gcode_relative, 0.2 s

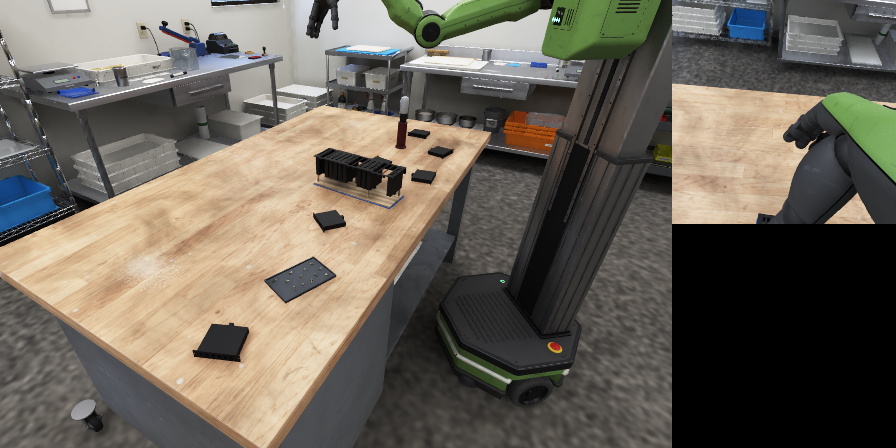R 702 -265 500, 21 38 -90, 56 -80 -21, 96, tips 15 -10 123, 21 102 125, 4 105 125, -12 105 122. Base. Camera 843 958 606, -12 -83 -54, -99 15 0

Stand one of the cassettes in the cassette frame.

G91 G1 X-10.3 Y-11.0 Z-43.3 A1.6 B2.3 C-5.2 S96.0
